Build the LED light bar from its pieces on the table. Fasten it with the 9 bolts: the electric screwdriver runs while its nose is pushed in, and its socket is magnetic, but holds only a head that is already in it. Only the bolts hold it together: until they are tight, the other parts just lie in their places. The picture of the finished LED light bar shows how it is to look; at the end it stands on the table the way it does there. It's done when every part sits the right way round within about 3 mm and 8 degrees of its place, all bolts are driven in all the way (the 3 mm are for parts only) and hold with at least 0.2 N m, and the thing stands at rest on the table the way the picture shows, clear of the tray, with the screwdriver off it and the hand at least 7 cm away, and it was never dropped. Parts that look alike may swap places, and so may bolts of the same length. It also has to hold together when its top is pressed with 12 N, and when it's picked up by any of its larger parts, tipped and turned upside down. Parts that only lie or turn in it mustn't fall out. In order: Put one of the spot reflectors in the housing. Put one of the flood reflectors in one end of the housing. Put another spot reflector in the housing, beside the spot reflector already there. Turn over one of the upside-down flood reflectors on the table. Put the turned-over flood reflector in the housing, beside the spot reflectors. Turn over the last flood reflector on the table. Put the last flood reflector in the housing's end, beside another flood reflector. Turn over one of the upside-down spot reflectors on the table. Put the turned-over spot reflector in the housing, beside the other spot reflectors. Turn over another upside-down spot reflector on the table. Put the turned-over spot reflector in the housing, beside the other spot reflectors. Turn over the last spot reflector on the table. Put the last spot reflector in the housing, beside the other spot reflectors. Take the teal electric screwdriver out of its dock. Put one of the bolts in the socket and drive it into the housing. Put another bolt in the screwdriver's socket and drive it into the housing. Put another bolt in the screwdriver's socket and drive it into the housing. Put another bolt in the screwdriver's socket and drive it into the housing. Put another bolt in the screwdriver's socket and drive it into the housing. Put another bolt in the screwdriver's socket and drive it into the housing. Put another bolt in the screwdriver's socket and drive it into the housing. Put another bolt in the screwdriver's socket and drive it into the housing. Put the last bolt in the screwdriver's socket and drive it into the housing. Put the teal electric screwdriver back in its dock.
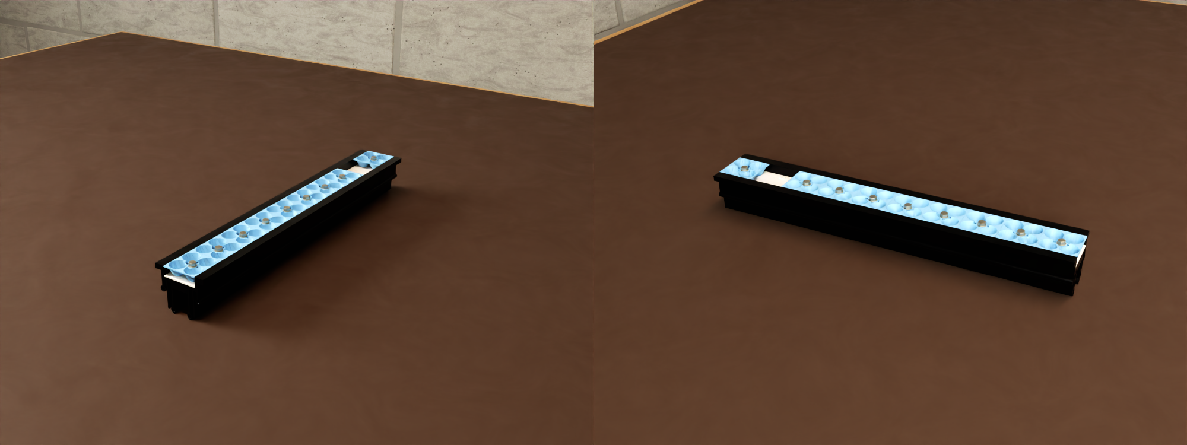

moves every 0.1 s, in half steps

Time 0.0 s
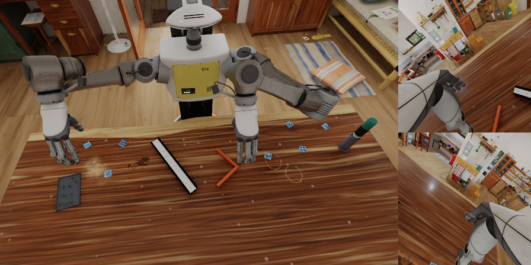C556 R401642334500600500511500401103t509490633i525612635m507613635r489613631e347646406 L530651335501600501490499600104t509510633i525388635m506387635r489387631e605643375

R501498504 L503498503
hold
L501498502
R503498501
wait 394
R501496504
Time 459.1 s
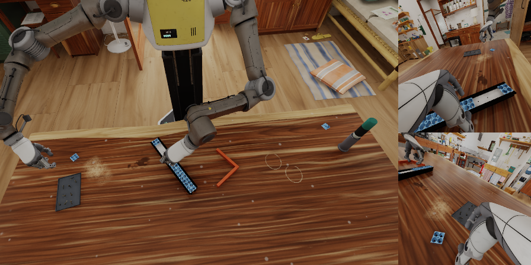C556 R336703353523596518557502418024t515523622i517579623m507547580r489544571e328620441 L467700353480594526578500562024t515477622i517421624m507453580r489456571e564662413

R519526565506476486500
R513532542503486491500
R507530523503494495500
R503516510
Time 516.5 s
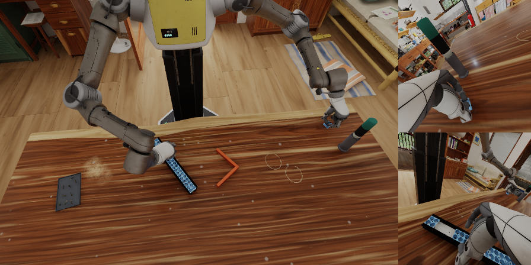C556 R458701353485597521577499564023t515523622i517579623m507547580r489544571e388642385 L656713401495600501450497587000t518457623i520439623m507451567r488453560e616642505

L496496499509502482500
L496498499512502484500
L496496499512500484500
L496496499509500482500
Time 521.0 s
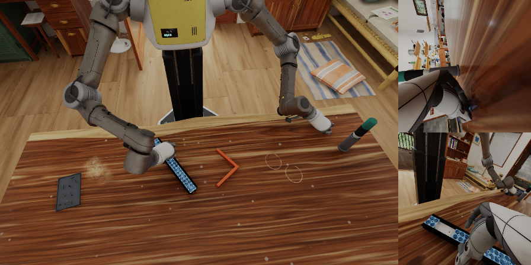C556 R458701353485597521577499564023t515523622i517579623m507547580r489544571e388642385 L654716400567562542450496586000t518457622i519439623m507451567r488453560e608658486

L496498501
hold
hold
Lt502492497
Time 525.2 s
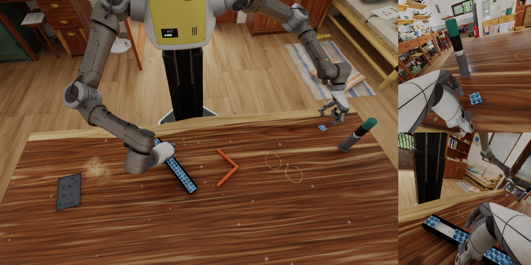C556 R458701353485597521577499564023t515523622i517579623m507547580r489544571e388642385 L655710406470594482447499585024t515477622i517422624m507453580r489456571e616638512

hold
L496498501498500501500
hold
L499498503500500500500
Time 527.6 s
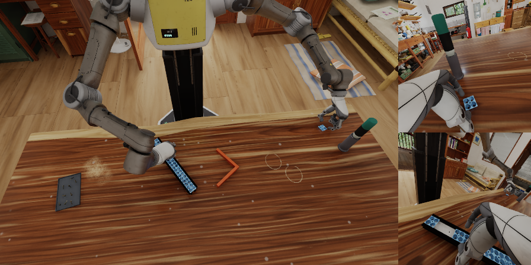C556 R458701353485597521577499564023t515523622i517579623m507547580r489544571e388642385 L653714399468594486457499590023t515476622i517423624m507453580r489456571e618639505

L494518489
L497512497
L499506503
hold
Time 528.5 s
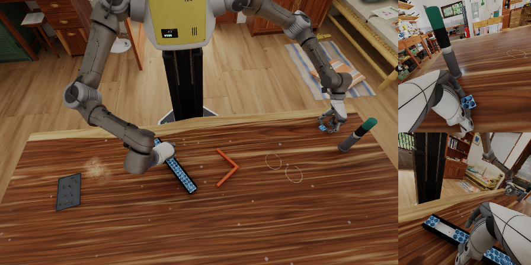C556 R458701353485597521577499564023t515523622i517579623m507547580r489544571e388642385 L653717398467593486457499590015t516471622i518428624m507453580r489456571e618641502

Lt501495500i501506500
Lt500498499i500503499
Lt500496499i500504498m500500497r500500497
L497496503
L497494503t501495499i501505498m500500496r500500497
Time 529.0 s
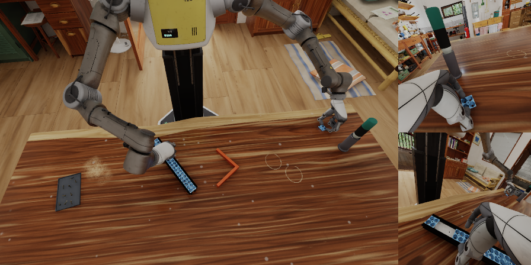C556 R457701353485597521577499564023t515523622i517579623m507547580r489544571e388642385 L653717398467593486457499590011t516469622i518431623m507453578r489456569e618641502

L499492503t500496499m500500497r500500497
L498486501t500496499m500500497r500500497
L498478501t500496499m500500497r500500497
L498474501t500496499m500500497r500499497
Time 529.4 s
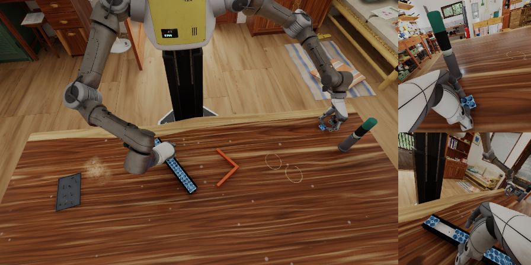C556 R458701353485597521577499564023t515523622i517579623m507547580r489544571e388642385 L652714398467593486457499590011t516469622i518431623m507453574r489456566e618639503

L498480501t500496499
Lt500496499
Lt500496499
Lt500496499
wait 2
Li500503499
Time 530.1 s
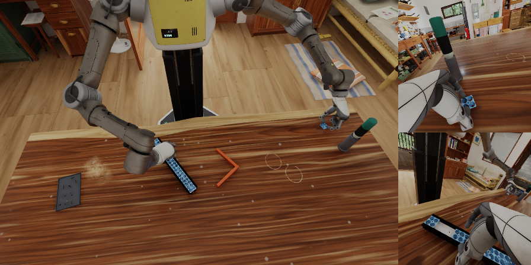C556 R458701353485597521577499564023t515523622i517579623m507547580r489544571e388642385 L653712398467593486457499590011t516469622i518431623m507453572r489455564e619638503

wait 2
Lt500496499
Lt500496499
Lt500496499
Lt500496499
Lt500496499
Lt500496499
Lt500496499
Lt500496499
Lt500496499
Lt500496499
Lt500496499
Lt500496499
Lt500496499
Lt500496499
Lt500496499
Lt500496499
Lt500496499
Lt500496499
Lt500496499
Lt500496499
Lt500496499
Lt500496499
Lt500496499
Lt500496499
Lt500496499
Lt500496499
Lt500496499
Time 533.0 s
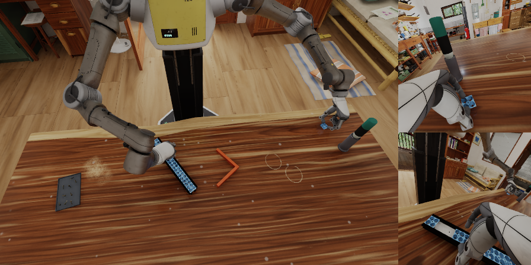C556 R458701353485597521577499564023t515523622i517579623m507547580r489544571e388642385 L652712398467593486457499590011t517469622i518430623m507453572r489455564e619638503

R490498501500504500500 L492490502499502498500t500496499
R478498497497510499500 L485480500t500496499
R460496492497518499500 L467464496500506500500t500496499
R443494487497528497500 L444448490500510500500t500496499
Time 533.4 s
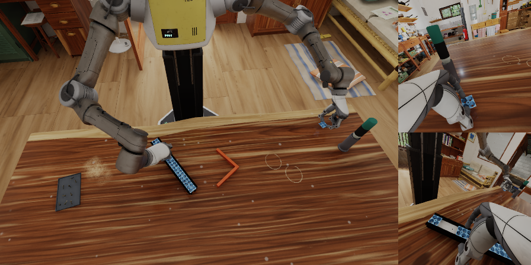C556 R452701352487597521583499556023t515523622i517579623m507547580r489544571e383642387 L648708397468594487460499592011t517469622i518430624m507453572r489455564e619636505

R429494483497534497500 L426444486500514500500t500496499
R422494481495538497500 L418450486500516500500t500496499
R422494479495538497500 L411464484501518502500t500496499
R426496479495538497500 L402480483501520502500t500496499
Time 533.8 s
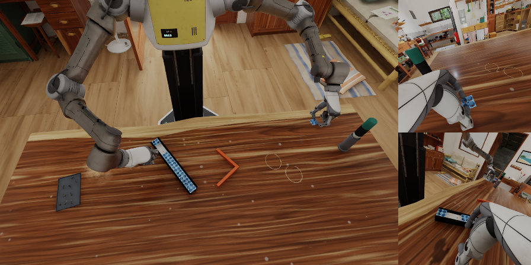C556 R437699347495598520595499532023t515523622i517579623m507547580r489544571e368641395 L630699394467594491471499596011t517468622i518430624m507453572r489455564e620632508

R428496479496538499500 L399492480501520502500t500496499
R425496475496540499500 L399496480498520501500t500496499
R421496477494540500500e448484540 L398496482498520501500t500496499
R420496479494540500500 L398494484501520502500t500496499
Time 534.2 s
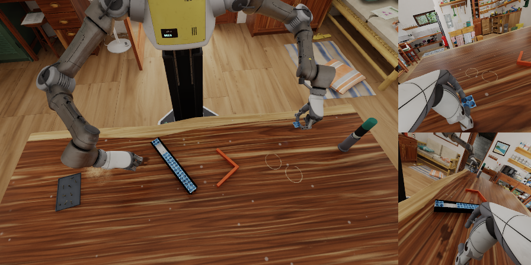C556 R424699343500598518600499507023t515523622i517579623m507547580r489544571e357639404 L612698390466594495483499599011t517468622i518430624m507453572r489455564e619636506

R422496481494538500500 L398496484501518502500t500496499
R425498482494538500500 L398498484498520501500t500496499
R424496480494538502500 L398498484498520501500t500496499
R424496480494538502500 L402498481500520500500t500496499
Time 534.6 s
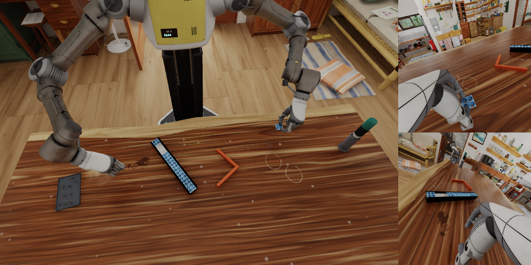C556 R406698338504599513597499475023t515523622i517579623m507547580r489544571e347636413 L588698387466594500499499600011t517468622i518430624m507453572r489455564e617641501

R422496481494538502500 L404498482501518502500t500496499
R422496481494540502500 L407498483501518502500t500496499
R425496482494540502500 L403498485500520500500t500496499
R429496483497538503500 L397498480498520501500t500496499
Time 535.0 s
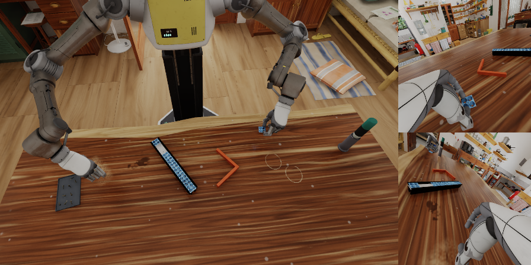C556 R392698334506599509588499452023t515523622i517579623m507547580r489544571e341633421 L570698383466594505511498599011t517468622i518430624m507453572r489455564e615648492

R427494481495538504500 L399496480498520501500t500496499
R424494480495538504500e478482524 L404496480500520500500t500496499
R424494480495540504500 L404496482501520502500t499496499
R426494477495540506500 L400498483501520502500t499496499
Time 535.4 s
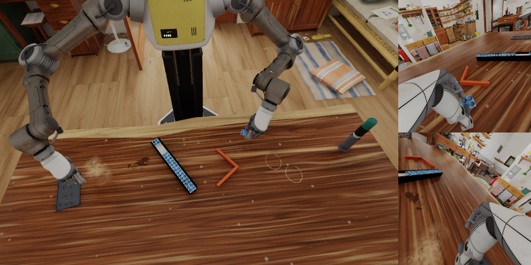C556 R374697328506600505568499427023t515523622i517579623m507547580r489544571e336630426 L546698379467594511527499596011t517468622i518430624m507453572r489455564e610657480

R428494477495538506500 L400498483498518501500t499496499
R430494476497538505500 L402500481498518501500t499496499
R430494478497538505500 L404500480501520502500t499496499
R430492478495538506500 L404500482500520500500t499496499e450532430
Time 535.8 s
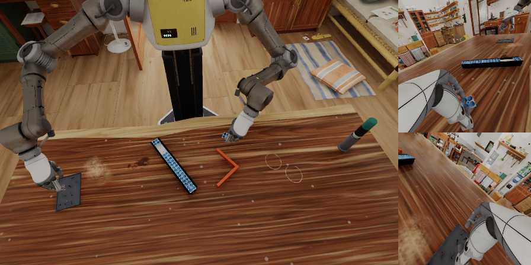C556 R359696323504600502545500411023t515523622i517579623m507547580r489544571e335629429 L525698375469594515541499591011t517468622i518430624m507453572r489455564e602664465

R433492481495538506500 L402498483500518500500t499496499
R436494485497536505500 L398496484498518501500t499496498
R450496489499528504500 L402496483498520501500t499496498
R466496492499520504500 L404496482498520501500t499496499
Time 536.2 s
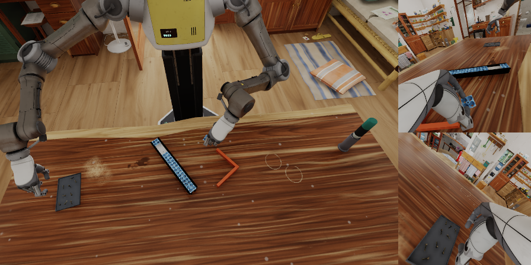C556 R346695319501600500523500403023t515523622i517579623m507547580r489544571e334629429 L504698371472594519553499585011t517468622i518430624m507453572r489455564e591669451

R482496497499512503500 L406498482501518502500t499496499
L405498484501518502500t499496499
R501498502 L403498485498518501500t499496499
L400498483498520501500t499496499i501504499
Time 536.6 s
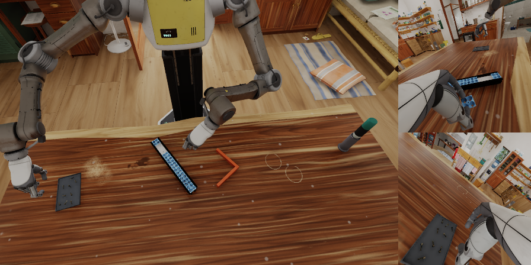C556 R345695319501600499520499402023t515523622i517579623m507547580r489544571e334629430 L483698367475594523564499577011t517468622i518430624m507453572r489455564e578671436

L402500481498520501500t499496499
L404506482498518501500t499496499
L409514483499516503500t499496499
L414520485501516502500t499496499
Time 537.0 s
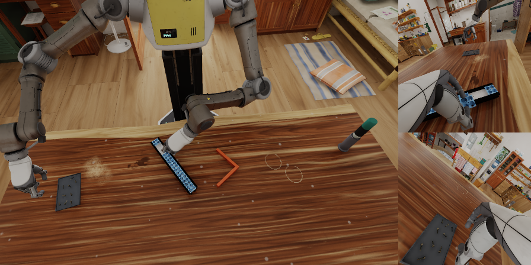C556 R345695319501600499520499402023t515523622i517579623m507547580r489544571e334629430 L463700364478594527574499567011t517468622i518430624m507453572r489455564e563670423

L432520490498512501500t499496499
L454514494498508501500t499496499
L478506497t499496499
Lt499496499
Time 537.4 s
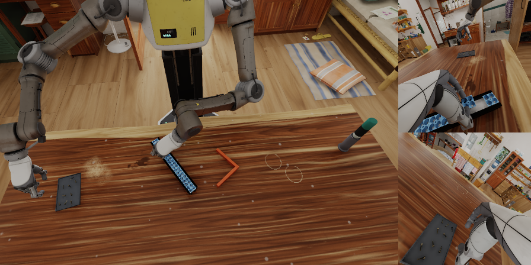C556 R345695319501600499520499402023t515523622i517579623m507547580r489544571e334629430 L454703362479594528578498563011t517468622i518430624m507453572r489455564e554669418

Lt499497499
Lt499497499
Lt499496499
Lt499496499
Lt499496499
Lt499496499
Lt499496499
Lt499496499
Lt499496499
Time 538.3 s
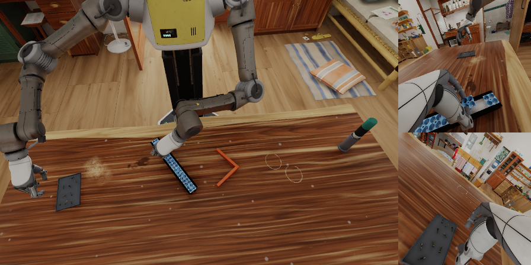C556 R345695319501600499520499402023t515523622i517579623m507547580r489544571e334629430 L454703362479594527578499563011t517468622i518430624m507453572r489455564e554669418

Lt499496499
Lt499496499
Lt499496499
Lt499496499
Lt499496499
Lt499496499
Lt499496499
Lt499496499
Lt499496499
Lt499496499
Lt499496499
Lt499496499
Lt499496499
Lt499496499
Lt499496499
Lt499496499
Lt499496499
Lt499497499
Lt499497499
Lt499496499
Lt499496499
Lt499496499
Lt499496499
Lt499496499
Lt499496499
Lt499496499
Lt499496499
Lt499496499
Lt499496499
L501502504t499496499
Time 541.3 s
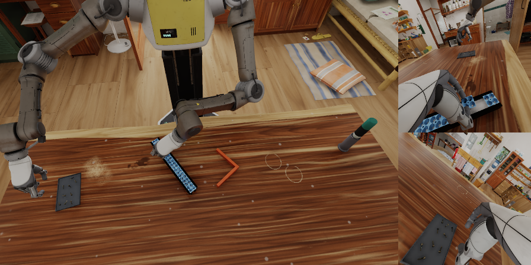C556 R345695319501600499520499402023t515523622i517579623m507547580r489544571e334629430 L454703362479594527578499563011t517468622i518430624m507453572r489455564e554669418

L502508506499500504500t499496499
L502514506498500507500t499496499
L504518505498498507500t499496499
L503518503t499496499
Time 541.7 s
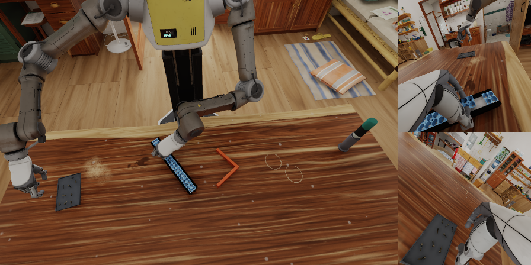C556 R345695319501600499520499402023t515523622i517579623m507547580r489544571e334629430 L454707363475593526577502564011t517468622i518430624m507453572r489455564e555671421

L503512501t499496499
Lt499496499
Lt499496499
Lt499496499
Lt499496499
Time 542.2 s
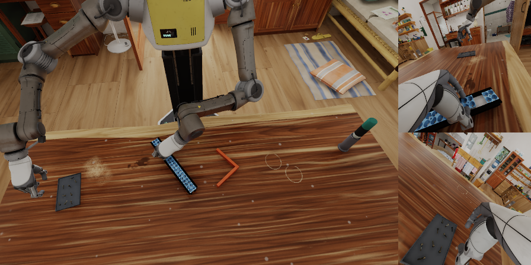C556 R345695319501600499520499402023t515523622i517579623m507547580r489544571e334629430 L454708363475593526577503564011t517468622i518430624m507453572r489455564e555672422

Lt499496499
Lt499496499
Lt499496499
Lt499496499
Lt499496499
Lt499496499
Lt499496499
Lt499496499
Lt499496499
Lt499496499
Lt499496499
Lt499496499
Lt499496499
Lt499496499
Lt499496499
Lt499496499
Lt499496499
Lt499496499
Lt499496499
Lt499496498
Lt499496498
Lt499496499
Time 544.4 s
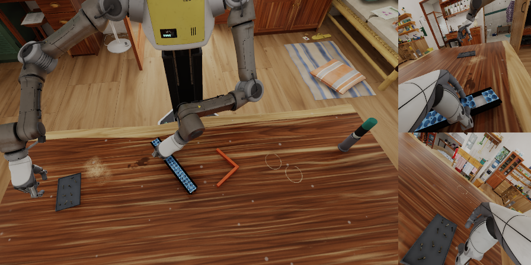C556 R345695319501600499520499402023t515523622i517579623m507547580r489544571e334629430 L454708363475593526577503564011t517468622i518430624m507453572r489455564e555672422

Lt499496499
Lt499496499
Lt499496499
Lt499496499
Lt499496499
Lt499496499
Lt499496499
Lt499496499
Lt499496499
Lt499496499
Lt499496499
Lt499496499
Lt499496499
Lt499496499
Lt499496499
Lt499496499
Lt499496499
Lt499496499
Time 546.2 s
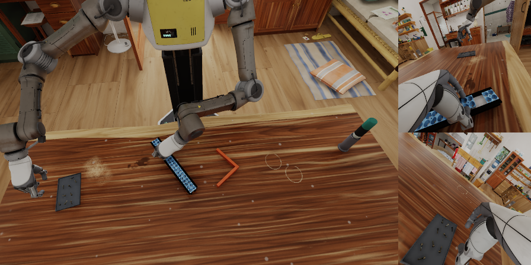C556 R345695319501600499520499402023t515523622i517579623m507547580r489544571e334629430 L454708363475593526577503564011t517468622i518430624m507453572r489455564e555672422

Lt499496499
Lt499496499
Lt499496499
Lt499496499
Lt499496499
Lt499496499
Lt499496499
Lt499496499
Lt499496499
Lt499496499
Lt499496499
Lt499496499
Lt499496498
Lt499496498
L503500503502502499500t499496499
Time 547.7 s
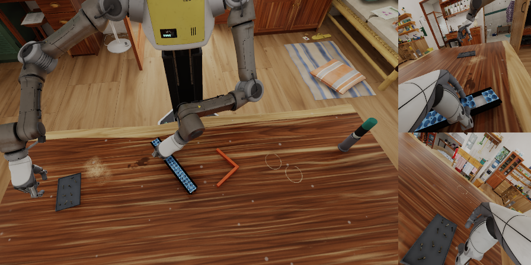C556 R345695319501600499520499402023t515523622i517579623m507547580r489544571e334629430 L454708363475593526577503564011t517468622i518430624m507453572r489455564e555672422

Lt499496499
L501498502t499496499
Lt499496499
Lt499496499
Lt499496499
Lt499496499
Lt499496499
Lt499496499
Lt499496499
Lt499496499
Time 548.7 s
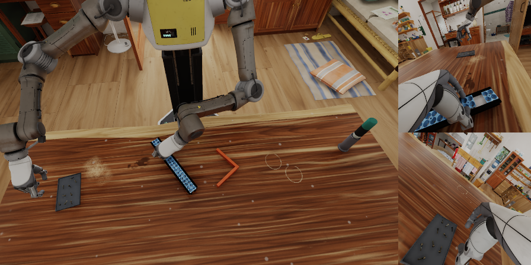C556 R345695319501600499520499402023t515523622i517579623m507547580r489544571e334629430 L454708363476593527578502563011t517468622i518430624m507453572r489455564e555671421

Lt499496499
Lt499496499
Lt499496499
Lt499496499
Lt499496499
Lt499496499
Lt499496499
Lt499496499
Lt499496499
Lt499496499
Lt499496499
Lt499496499
Lt499496499
Lt499496499
Lt499496499
Lt499496499
Lt499496498
Lt499496498
Lt499496499
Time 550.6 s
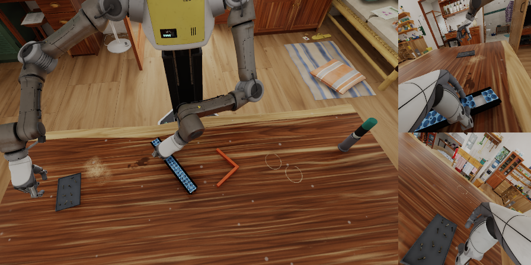C556 R345695319501600499520499402023t515523622i517579623m507547580r489544571e334629430 L454708363476593527578502563011t517468622i518430624m507453572r489455564e555671421

Lt499496499
Lt499496499
Lt499496499
Lt499496499
Lt499496499
Lt499496499
Lt499496499
Lt499496499
Lt499496499
Lt499496499
Lt499496499
Lt500496499
Lt500496499
Lt500496499
Lt500496499
Lt500496499
Lt500496499
Lt500496499
Lt500496499
Lt500496499
Lt500496499
Lt500496499
Lt500496499
Lt500496499
Lt500498499i500502499
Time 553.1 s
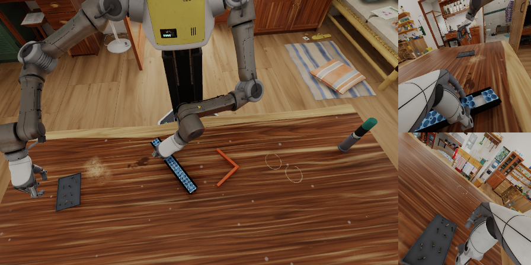C556 R345695319501600499520499402023t515523622i517579623m507547580r489544571e334629430 L454708363476593527578502563011t517468622i518430624m507453572r489455564e555671421

Lt500501500i500501500
Li500499500
Lt500501500
Lt500501500i500498500
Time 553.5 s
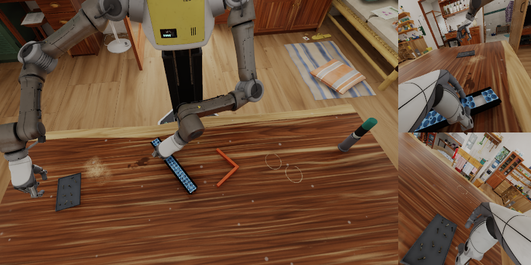C556 R345695319501600499520499402023t515523622i517579623m507547580r489544571e334629430 L454708363476593527578502563011t516469622i518430624m507453572r489455564e555671421

Lt500503500i500497500m500500501r500500501
Lt499504500i499496500m500500504r500501504
Lm500500506r500501506
Lm500500506
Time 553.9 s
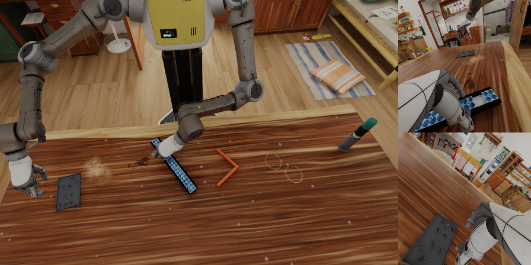C556 R345695319501600499520499402023t515523622i517579623m507547580r489544571e334629430 L454708363476593527578502563017t516472622i517426624m507453576r489456567e555671421

Lr500500503
L503496501t500502500i500499500m500500502r500500502
L503490503
L506480506t500503500i500498499m500500501
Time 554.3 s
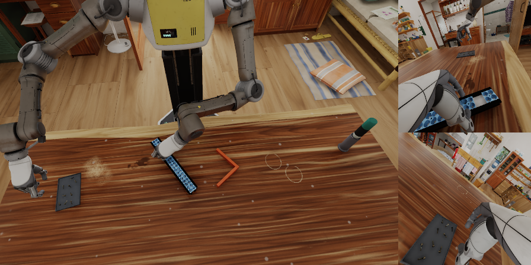C556 R345695319501600499520499402023t515523622i517579623m507547580r489544571e334629430 L455707363476593527578502563019t516474622i517425624m507453579r489456571e555671421

L509470510i500498499
L512468511t500502500i500497500
L514472510t500502500
L511480509
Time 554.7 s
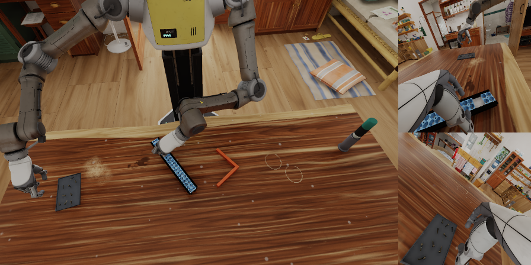C556 R345695319501600499520499402023t515523622i517579623m507547580r489544571e334629430 L457701364476593527577502563023t515476622i517422624m507453580r489456571e558670421

L506490506502500499500
hold
hold
hold
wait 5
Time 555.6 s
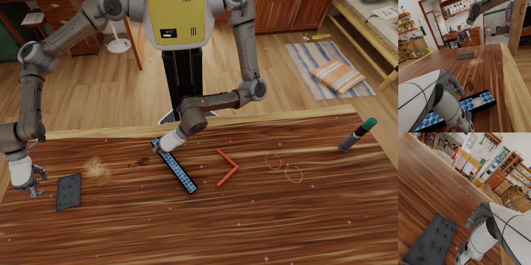C556 R345695319501600499520499402023t515523622i517579623m507547580r489544571e334629430 L457700365476593528578501563024t515477622i517421624m507453580r489456571e558670421

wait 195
L504496499496500501500e495504504
L508492493493502504500e495508510
L516488484488504510500e499512517
L524486478483506514500e503516524
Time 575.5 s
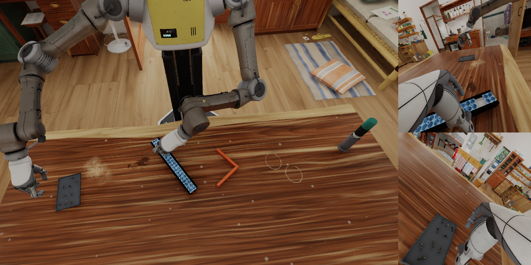C556 R345695319501600499520499402023t515523622i517579623m507547580r489544571e334629430 L458699363473593524578507562024t515477622i517421624m507453580r489456571e558672423

L538482467476506518500e506520534
L551478461469504520500e507524542
L569478453462500518500e508526552
L590480446455496516500e509528560
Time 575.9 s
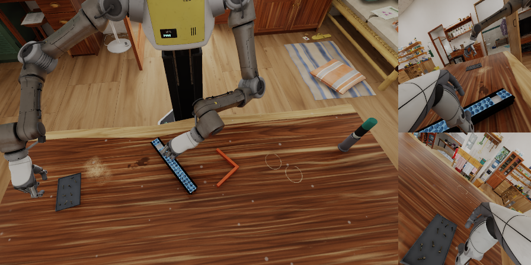C556 R345695319501600499520499402023t515523622i517579623m507547580r489544571e334629430 L468695354461592505578530556024t515477622i517421624m507453580r489456571e560677432

L613484441447492513500e509530568
L639488443441484506500e509530575
L666494447437478499500e510528583
L694498457436470489500e509526587
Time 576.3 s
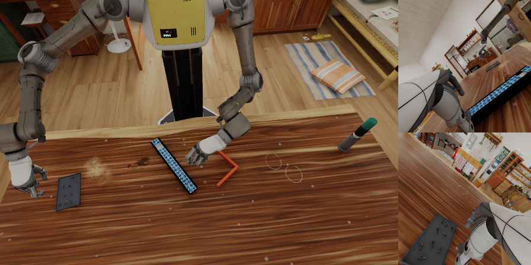C556 R345695319501600499520499402023t515523622i517579623m507547580r489544571e334629430 L491692341457585470572552547024t515477622i517421624m507453580r489456571e563683448

L720504474436464476500e508524592
L740508495439458465500e506518597
L754508520444454457500e504514597
L760506546452450448500e502508598
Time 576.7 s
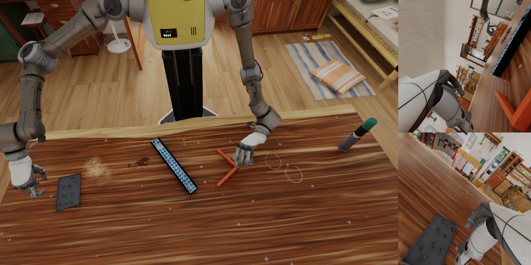C556 R345695319501600499520499402023t515523622i517579623m507547580r489544571e334629430 L546693335491564424572557539024t515477622i517421624m507453580r489456571e565686468

L760504573460448439500e499506597
L750498595467448435500e495500592
L735492612475450434500e494498586
L713484623484452436500e493494578
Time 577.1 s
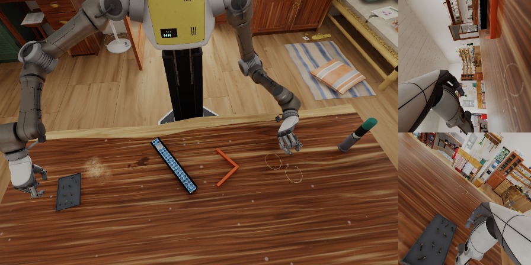C556 R345695319501600499520499402023t515523622i517579623m507547580r489544571e335629430 L594692350537540416576539552024t515477622i517421624m507453580r489456571e566686488

L685480626491456440500e491494570
L654476623496460447500e489492558
L625474609500466454500e488494548
L596476591501474462500e490494535
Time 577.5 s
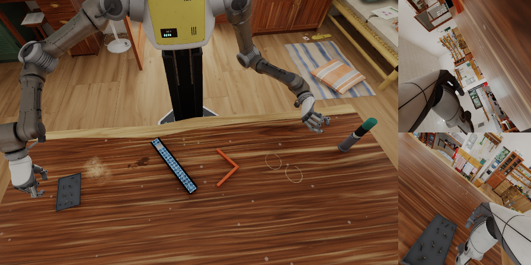C556 R345695319501600499520499402023t515523622i517579623m507547580r489544571e335629429 L636686378572510432568509573024t515477622i517421624m507453580r489456571e566684502

L568482569502480472500
L539488544501486483500
L517494520
hold
